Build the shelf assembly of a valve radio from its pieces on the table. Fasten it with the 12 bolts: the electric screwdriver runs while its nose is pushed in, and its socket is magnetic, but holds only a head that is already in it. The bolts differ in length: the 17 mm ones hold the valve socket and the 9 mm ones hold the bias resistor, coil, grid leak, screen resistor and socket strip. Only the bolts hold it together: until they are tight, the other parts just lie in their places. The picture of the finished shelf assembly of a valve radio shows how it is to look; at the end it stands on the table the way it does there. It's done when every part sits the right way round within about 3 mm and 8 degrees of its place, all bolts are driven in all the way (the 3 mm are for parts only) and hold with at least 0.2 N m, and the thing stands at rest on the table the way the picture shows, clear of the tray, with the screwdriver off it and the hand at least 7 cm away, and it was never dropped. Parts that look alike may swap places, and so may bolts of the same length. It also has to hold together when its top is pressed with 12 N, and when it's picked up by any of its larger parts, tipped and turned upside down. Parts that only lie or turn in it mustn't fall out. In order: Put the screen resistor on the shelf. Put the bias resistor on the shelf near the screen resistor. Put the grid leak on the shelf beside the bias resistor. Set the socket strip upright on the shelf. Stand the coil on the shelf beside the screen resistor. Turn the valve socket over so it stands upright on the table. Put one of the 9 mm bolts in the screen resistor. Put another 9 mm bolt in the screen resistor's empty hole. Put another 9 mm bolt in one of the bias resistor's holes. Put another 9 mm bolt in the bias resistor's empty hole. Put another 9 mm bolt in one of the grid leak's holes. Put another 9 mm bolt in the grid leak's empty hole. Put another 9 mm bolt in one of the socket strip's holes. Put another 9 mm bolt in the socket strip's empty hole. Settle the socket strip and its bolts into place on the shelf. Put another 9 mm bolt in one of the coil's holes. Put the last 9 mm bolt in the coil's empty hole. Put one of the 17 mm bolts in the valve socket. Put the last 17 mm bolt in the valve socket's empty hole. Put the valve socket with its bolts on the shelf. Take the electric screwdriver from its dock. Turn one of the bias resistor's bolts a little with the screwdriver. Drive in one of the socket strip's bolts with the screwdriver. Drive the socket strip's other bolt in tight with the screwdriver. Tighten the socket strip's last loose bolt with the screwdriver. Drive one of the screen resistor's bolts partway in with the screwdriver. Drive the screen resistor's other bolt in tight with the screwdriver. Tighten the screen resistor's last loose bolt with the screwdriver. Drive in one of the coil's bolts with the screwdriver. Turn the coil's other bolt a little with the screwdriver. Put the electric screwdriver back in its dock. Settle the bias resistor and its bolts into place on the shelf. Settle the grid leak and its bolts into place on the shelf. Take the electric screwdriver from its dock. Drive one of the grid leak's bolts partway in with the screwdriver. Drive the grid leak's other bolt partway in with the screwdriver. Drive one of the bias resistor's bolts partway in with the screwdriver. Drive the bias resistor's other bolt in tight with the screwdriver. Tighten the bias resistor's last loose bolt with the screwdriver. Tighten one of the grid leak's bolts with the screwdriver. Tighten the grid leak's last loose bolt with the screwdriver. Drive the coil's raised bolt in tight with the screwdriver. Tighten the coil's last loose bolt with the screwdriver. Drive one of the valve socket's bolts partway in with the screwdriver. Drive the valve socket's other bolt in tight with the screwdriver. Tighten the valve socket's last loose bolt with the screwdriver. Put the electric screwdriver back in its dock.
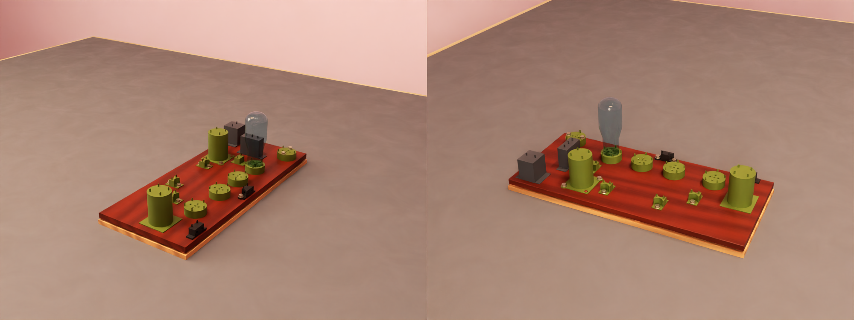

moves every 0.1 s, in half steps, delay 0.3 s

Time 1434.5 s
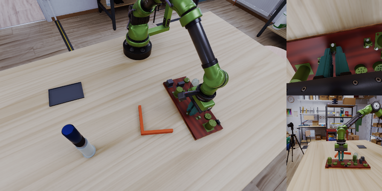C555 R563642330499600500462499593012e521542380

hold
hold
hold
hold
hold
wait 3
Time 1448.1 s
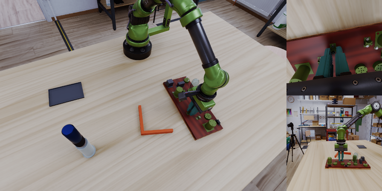C555 R563642330499600501462499593012e522542380

hold
hold
hold
hold
hold
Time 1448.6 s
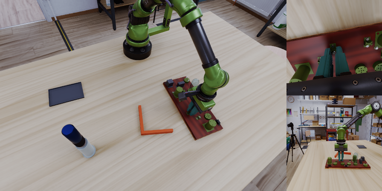C555 R563642330499600501462499593012e522542380

hold
hold
hold
hold
hold
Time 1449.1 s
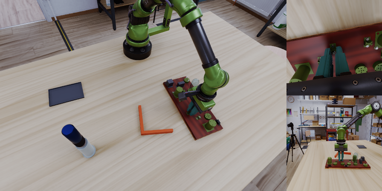C555 R563642330499600501462499593012e522542380

hold
hold
hold
hold
hold
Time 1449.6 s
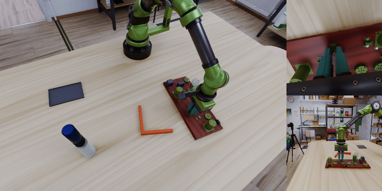C555 R563642330499600501462499593012e522542380

hold
hold
hold
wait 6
R500500500500500500514
R500500500500500500508
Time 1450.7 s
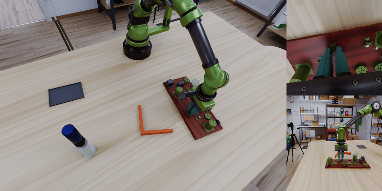C555 R563642330499600501462499593012e522542380

hold
hold
hold
hold
R500500500500500500506
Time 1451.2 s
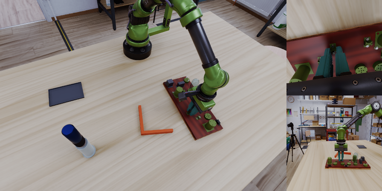C555 R563642330499600501462499593019e522542380

R500496500
R500494500
R502490499
R500486500
R500488500
hold
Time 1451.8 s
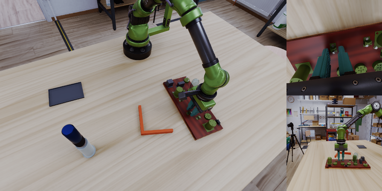C555 R563641330499600501462499593026e522542380

hold
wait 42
R500498500
R500490500
R504480498
R515474490
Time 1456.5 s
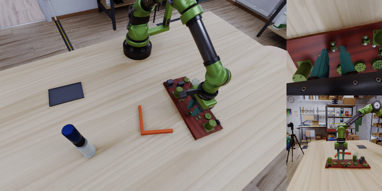C555 R563639330499600501462499593026e521541381

R528476485499500498500
R535492481
R537508480
R527522483500498500500
R516526491
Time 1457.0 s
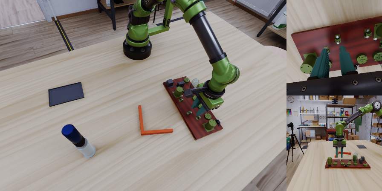C555 R567634327500600500462500593026e522541381

R504522495
R501514497
hold
hold
hold
